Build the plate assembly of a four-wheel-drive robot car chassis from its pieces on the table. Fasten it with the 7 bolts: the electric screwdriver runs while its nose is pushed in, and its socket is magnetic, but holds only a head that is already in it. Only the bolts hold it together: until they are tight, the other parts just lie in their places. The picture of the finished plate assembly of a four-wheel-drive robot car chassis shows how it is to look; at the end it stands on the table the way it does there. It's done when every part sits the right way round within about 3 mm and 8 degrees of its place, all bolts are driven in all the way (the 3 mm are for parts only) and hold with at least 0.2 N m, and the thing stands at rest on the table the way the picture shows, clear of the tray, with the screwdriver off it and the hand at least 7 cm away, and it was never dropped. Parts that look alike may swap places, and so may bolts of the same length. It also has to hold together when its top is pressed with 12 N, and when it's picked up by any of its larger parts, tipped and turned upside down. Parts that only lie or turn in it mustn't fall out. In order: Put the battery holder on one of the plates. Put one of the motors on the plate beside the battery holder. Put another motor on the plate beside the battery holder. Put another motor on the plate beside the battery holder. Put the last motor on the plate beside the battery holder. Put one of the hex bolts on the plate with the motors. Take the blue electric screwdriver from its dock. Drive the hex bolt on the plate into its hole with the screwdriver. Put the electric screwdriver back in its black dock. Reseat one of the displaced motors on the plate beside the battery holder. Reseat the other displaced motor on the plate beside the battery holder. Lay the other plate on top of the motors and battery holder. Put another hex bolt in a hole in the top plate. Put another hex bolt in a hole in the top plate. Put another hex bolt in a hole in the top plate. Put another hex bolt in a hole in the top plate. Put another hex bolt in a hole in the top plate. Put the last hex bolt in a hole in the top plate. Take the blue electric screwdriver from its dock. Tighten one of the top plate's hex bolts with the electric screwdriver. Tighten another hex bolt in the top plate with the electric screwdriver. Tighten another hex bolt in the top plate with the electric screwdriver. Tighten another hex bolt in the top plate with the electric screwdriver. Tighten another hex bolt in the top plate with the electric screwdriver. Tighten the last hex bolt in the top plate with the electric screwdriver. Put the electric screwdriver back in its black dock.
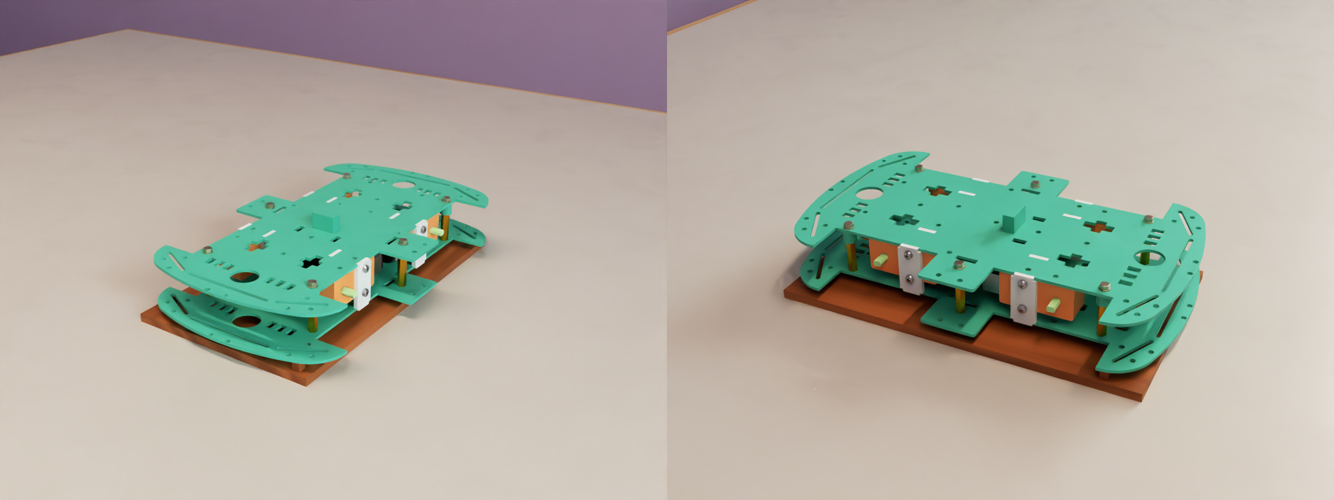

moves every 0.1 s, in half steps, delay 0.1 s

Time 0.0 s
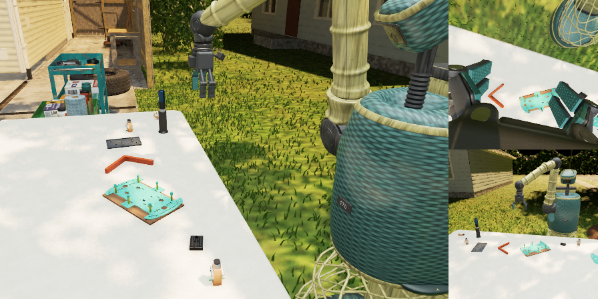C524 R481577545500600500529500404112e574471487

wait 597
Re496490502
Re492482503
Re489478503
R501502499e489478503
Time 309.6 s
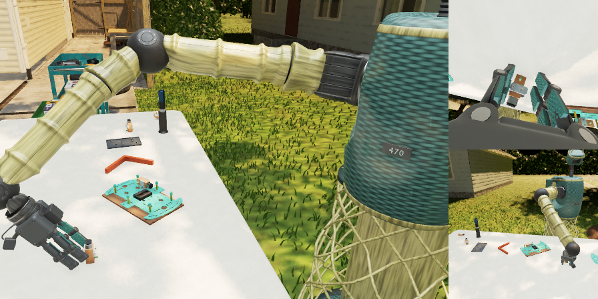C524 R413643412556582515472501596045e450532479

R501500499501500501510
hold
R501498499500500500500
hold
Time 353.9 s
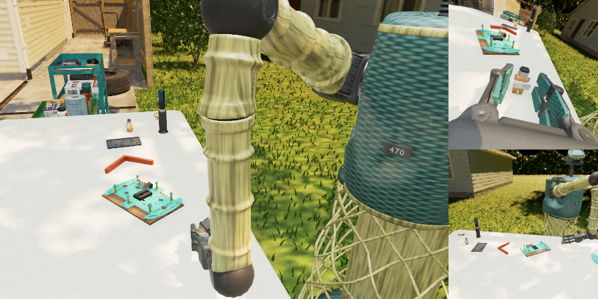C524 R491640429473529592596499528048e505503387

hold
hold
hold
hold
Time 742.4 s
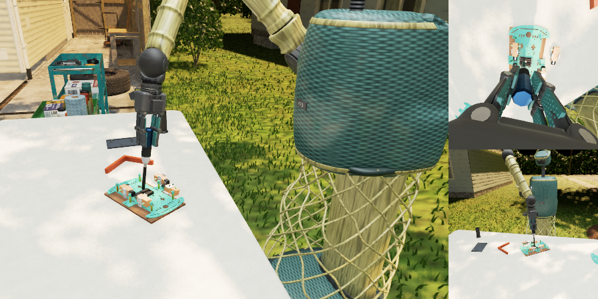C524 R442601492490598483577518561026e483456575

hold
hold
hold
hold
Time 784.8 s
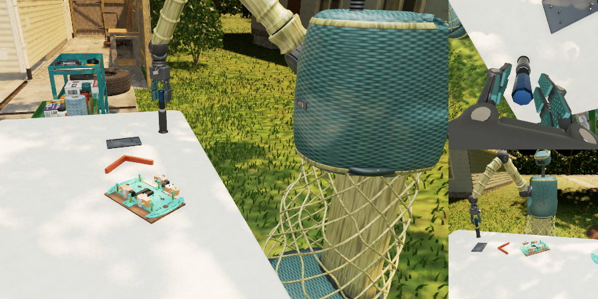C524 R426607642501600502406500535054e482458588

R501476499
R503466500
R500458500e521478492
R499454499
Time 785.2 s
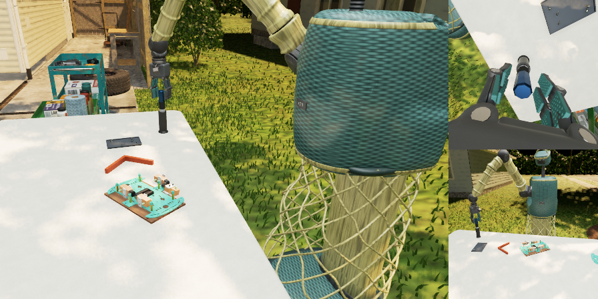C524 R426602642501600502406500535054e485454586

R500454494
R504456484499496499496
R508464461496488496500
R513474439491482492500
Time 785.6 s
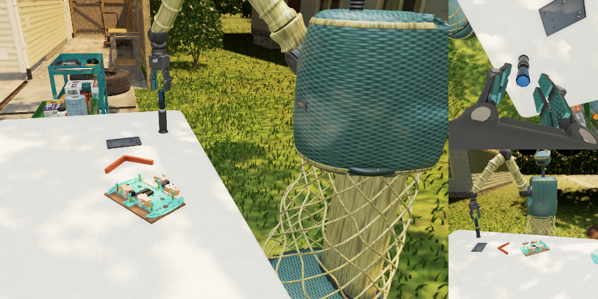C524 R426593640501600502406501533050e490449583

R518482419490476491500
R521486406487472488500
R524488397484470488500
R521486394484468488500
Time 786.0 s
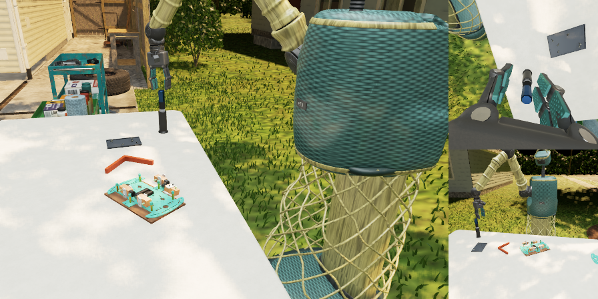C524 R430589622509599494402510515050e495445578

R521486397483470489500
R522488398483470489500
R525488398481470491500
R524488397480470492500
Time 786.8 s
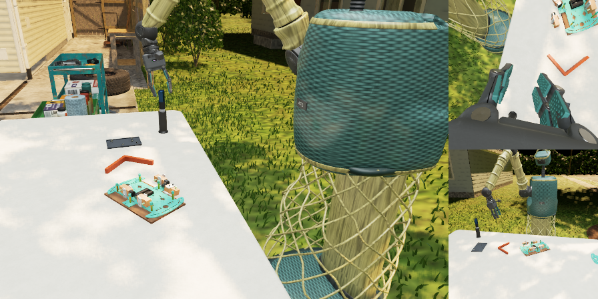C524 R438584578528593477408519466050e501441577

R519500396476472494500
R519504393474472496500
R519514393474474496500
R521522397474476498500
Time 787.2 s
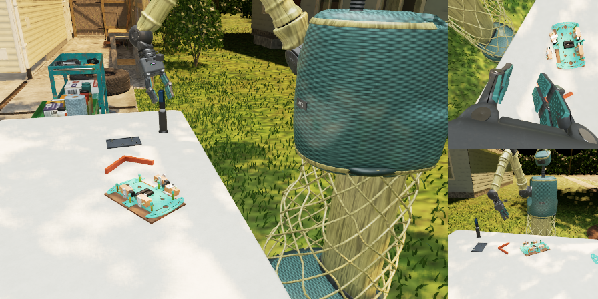C524 R442585555537588469418515445050e498443579

R521530403474476498500
R524536403474476498500
R520542404474478498500
R514548407473480500500
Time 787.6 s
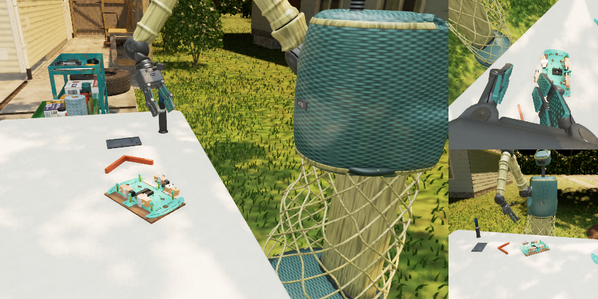C524 R447592534545581462430505429050e489451581

R514554413473480500500
R516560423476482500500
R516568426477484501500
R514574426479486502500
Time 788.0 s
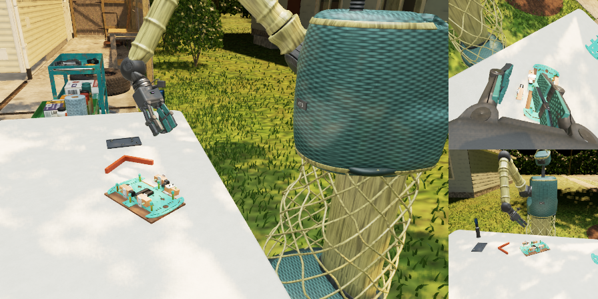C524 R450604516551573456442492419050e475465582

R511576432480488501500
R507576442482490502500
R505572456485492502500
R504566469490496502500
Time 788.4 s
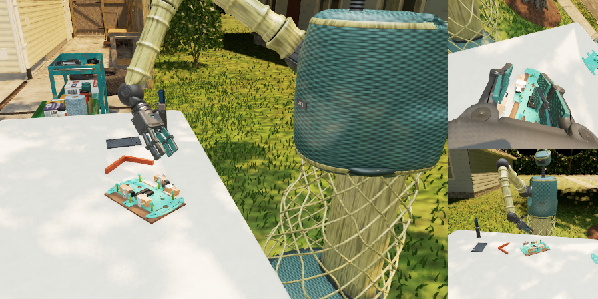C524 R453620503555568452450480416050e464482580

R503550481494498500500
R501532493
R499516499
hold
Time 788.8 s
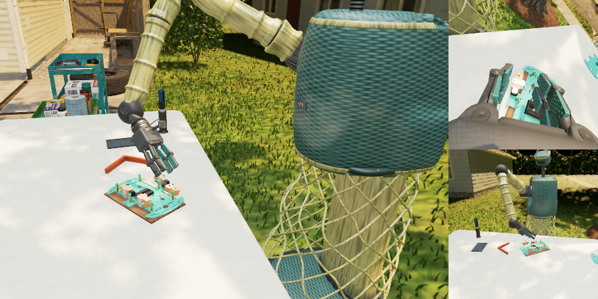C524 R453629499556566450452478415050e460489579

hold
hold
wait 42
R504502498
R506506497
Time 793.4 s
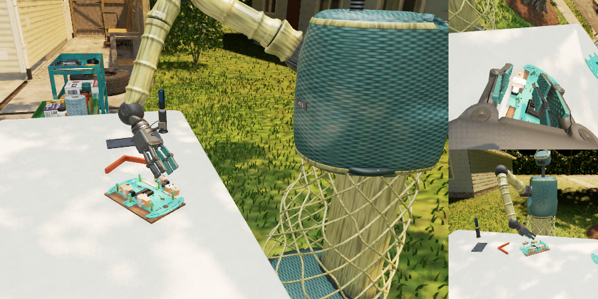C524 R453629499556566450451477416050e460489579

R508516491499500499500
R513526485
R516532485497500497500
R516530485
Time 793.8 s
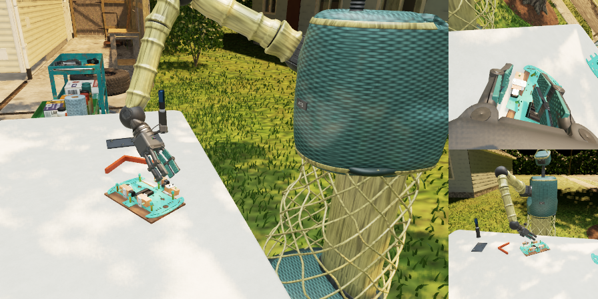C524 R455633498557565450451477416050e458492578

R512524490499500499500
R508516494
R504508498
R503504500
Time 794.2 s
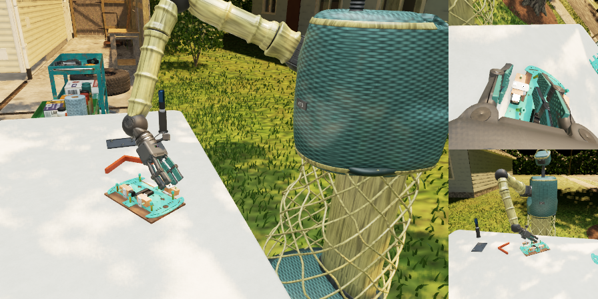C524 R457638495557564449451477416050e456497577

R503502500
hold
hold
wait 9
R499500499500500500464
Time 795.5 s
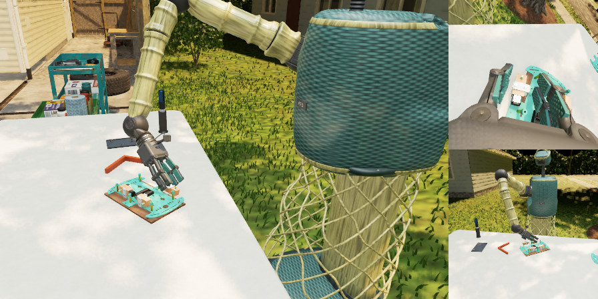C524 R458639495557564449451477416050e456498577

hold
hold
hold
hold
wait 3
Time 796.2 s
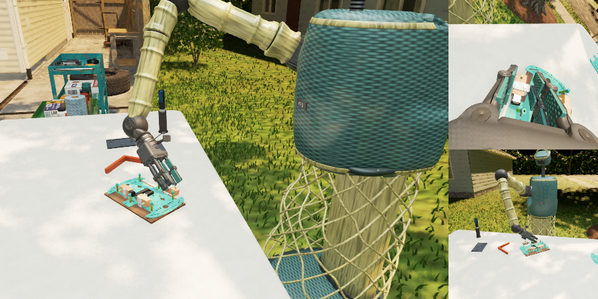C524 R457639495557564449451477416033e456498577

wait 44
R501496499
R501490499
R503476497500498500500
R504462496499496501500
R502452489493494505500
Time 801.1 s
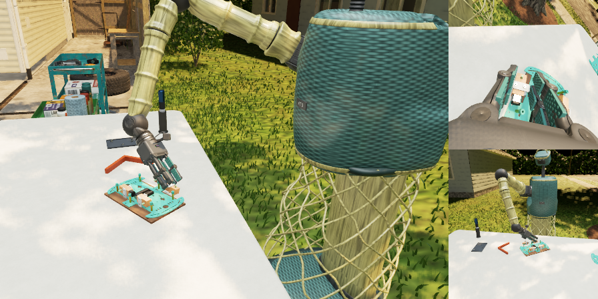C524 R458635495558564449452477416033e457494577

R499450477489490509500
R498456466485484513500
R502464456482480516500
R505472453482480519500
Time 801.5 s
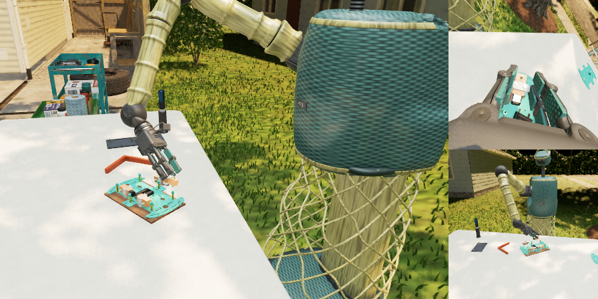C524 R458625489557564449462466414033e460489578

R505476453481480521500
R506480454480480522500
R508484456480480522500
R508488453480480522500
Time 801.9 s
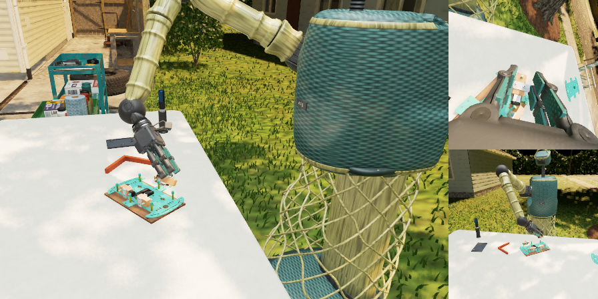C524 R459621479555566449482449416033e460489577

R505490450481478524500
R502492453483480525500
R502494456484482526500
R502494459484482526500
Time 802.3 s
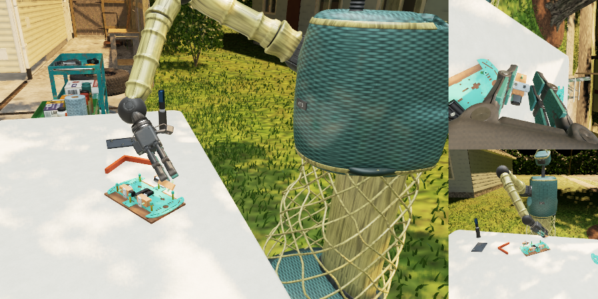C524 R460619469551569448506437422033e459490574

R504496460484482526500
R505498459484482529500
R504500457486482530500
R504498457489482530500
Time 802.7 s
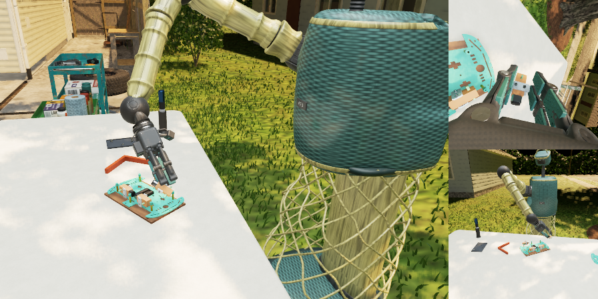C524 R460618460544573447529433432033e459490571

R504500457489484530500
R504502457489484530500
R502506462490484532500
R503508464492484533500
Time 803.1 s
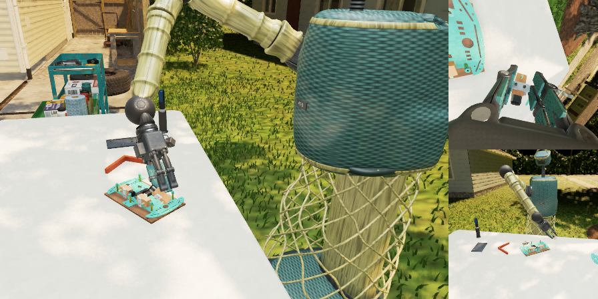C524 R461619451534577446552437443033e460489565

R504508466492484533500
R504508466493484531500
R504510466493484531500
R503514464494486533500
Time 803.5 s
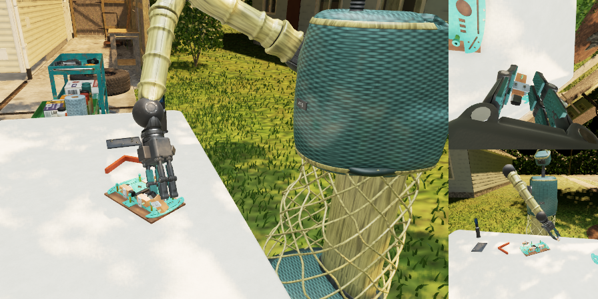C524 R461621444522581445573449454033e463487556

R503518464496486534500
R504520466496486534500
R504520466497486533500
R503522467497486533500
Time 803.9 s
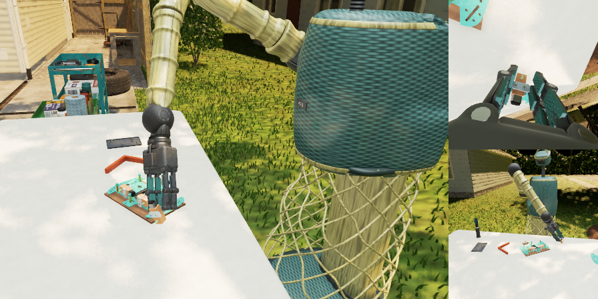C524 R462625436508582444588468464033e467485543

R503526467499486534500
R503532467500486533500
R501536469500488530500
R502538474500490524500
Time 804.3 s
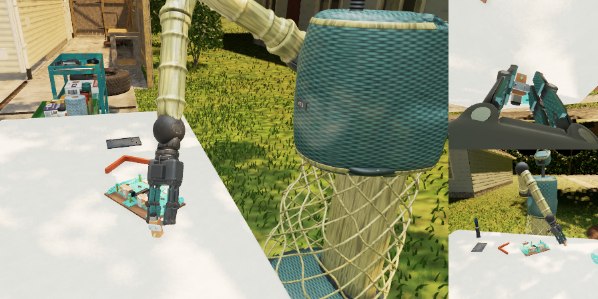C524 R462631429494582443596489475033e474484527

R499540483501494517500
R498536490500498508500
R497530494
R500520497
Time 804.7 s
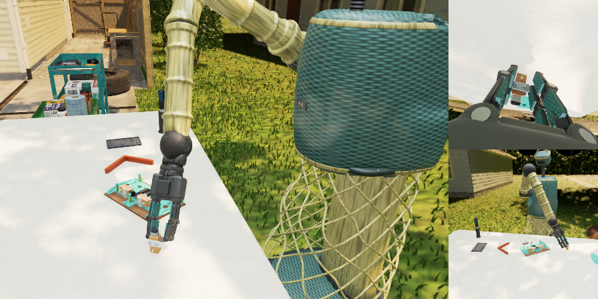C524 R462639425488581443598499479033e477489518

R501510499
hold
hold
hold
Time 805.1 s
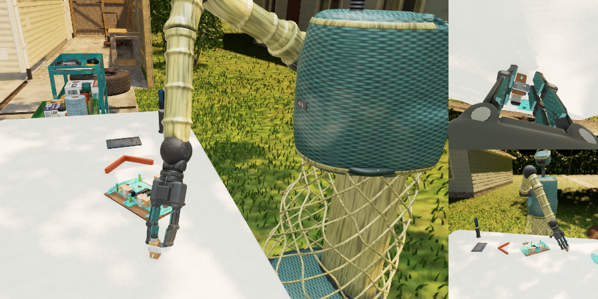C524 R462641425488582443598499478033e476490517

hold
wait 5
R500500500500500503500
hold
R501500499500500500500
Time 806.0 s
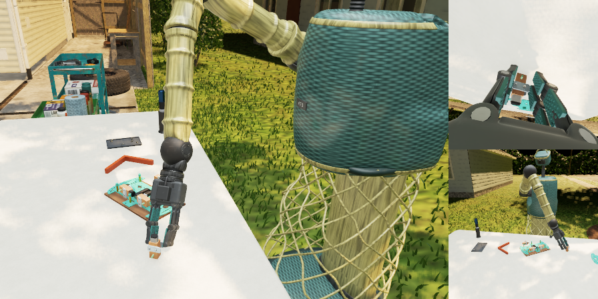C524 R462641425487581443598500478033e477490517

hold
hold
R500498500
R500498500
hold
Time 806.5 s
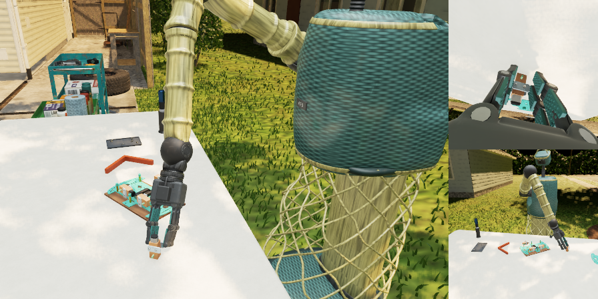C524 R462641425488581443598500478033e477490517

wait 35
R500500500500500500504
hold
R499502499500500500507
R500502497
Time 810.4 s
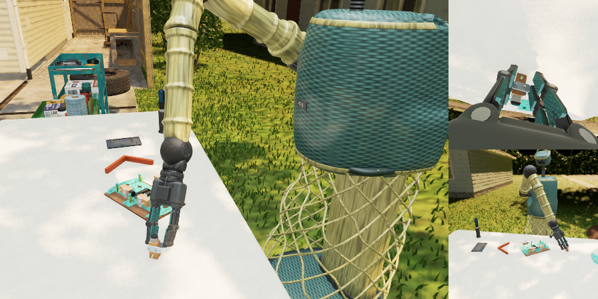C524 R462641425488582443598500478033e477490517

R501502499
hold
R500500500
hold
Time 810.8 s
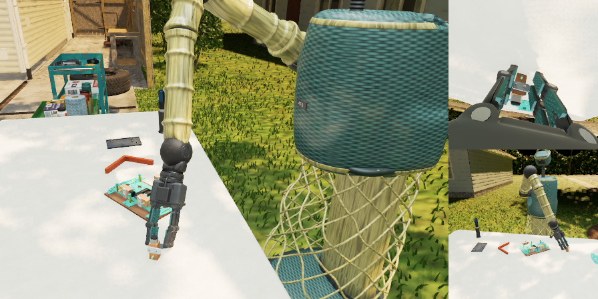C524 R462642424488582443598500478033e477490517

R500500500
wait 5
R499500499
hold
hold
hold
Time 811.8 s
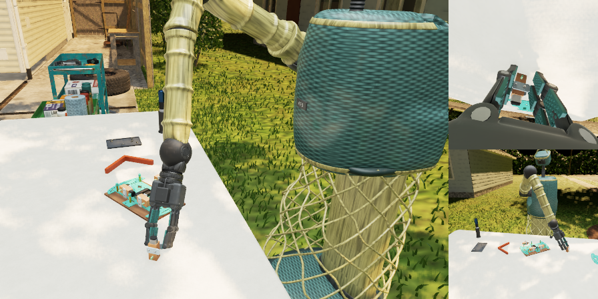C524 R461642424488582443598500478033e477491517

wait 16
R501500499
hold
hold
hold
hold
hold
hold
hold
hold
hold
hold
hold
hold
R500500500500500500522
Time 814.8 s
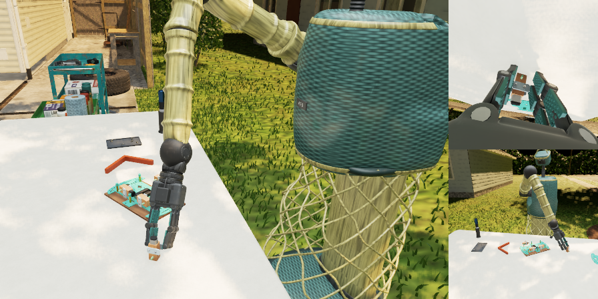C524 R462642424488582443598500478033e477491516

hold
hold
hold
hold
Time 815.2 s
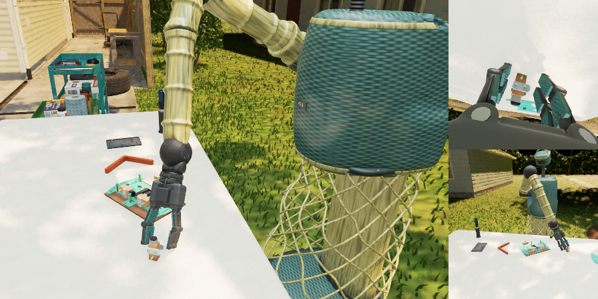C524 R462642424488582443598500478055e477491516

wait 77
R501498501
R502494504
R500486508
R501476514
R502464518
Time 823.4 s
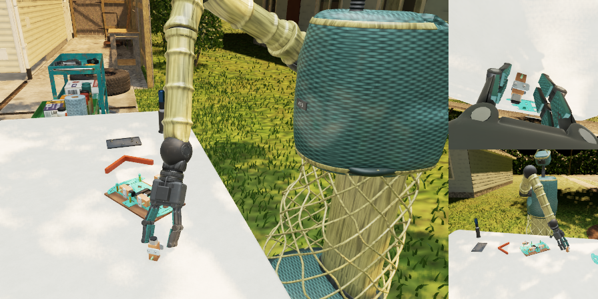C524 R462640425487581443598500478055e477488518

R504454520
R504440517
R505426513
R503424506503500494491
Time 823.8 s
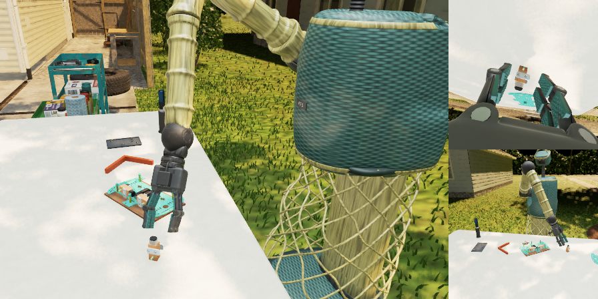C524 R462629429487581443598500478055e481477524

R500436500504502487500
R494458497505506480500
R493480499506508473500
R494492497506508467500
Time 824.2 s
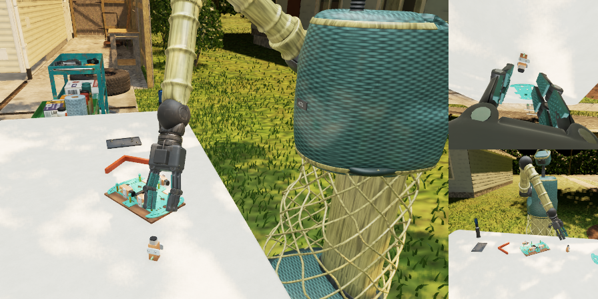C524 R462617430495584446596490475046e479473533

R493498496507508466500
R491500495508508464500
R493500493511508464500
R493500493510510466500
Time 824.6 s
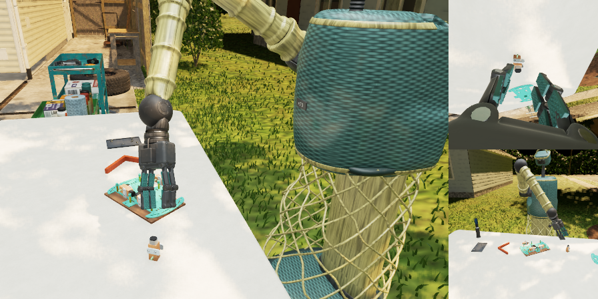C524 R461617429513586451589468468046e471481539

R494500495511510467500
R493500496511510467500
R493498496513510465500
R494498497514510467500
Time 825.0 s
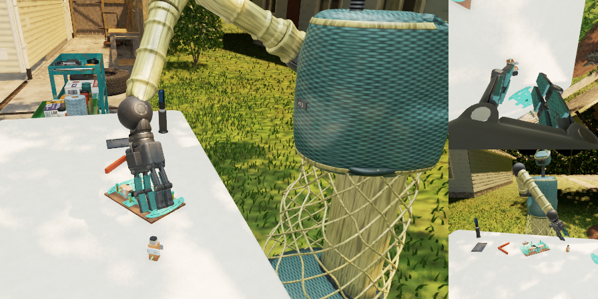C524 R459617428531584456576450458046e467488539

R494498497516510468500
R494498497516510468500
R494498495516510468500
R491498495516510468500
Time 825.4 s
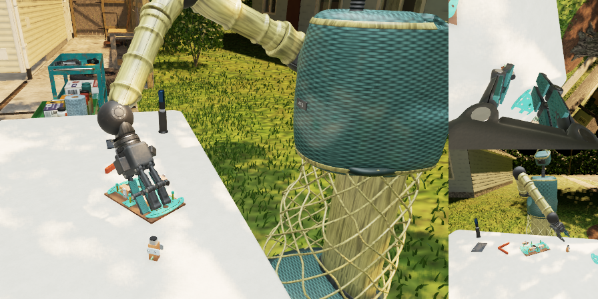C524 R458616427548579462559439447046e465495535

R491498495517510469500
R491498495518510471500
R493498493520512472500
R490500493520512472500
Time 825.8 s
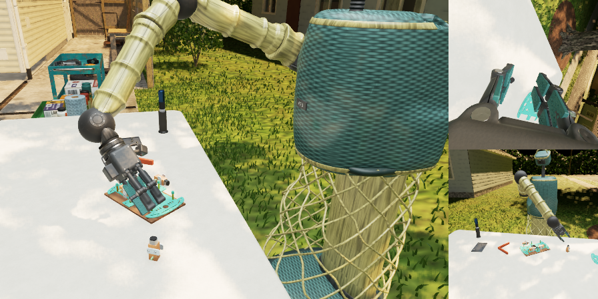C524 R456615426562571468540436434046e463503530

R490500493521512474500
R490500493523512475500
R490500493523512475500
R488504495524512476500
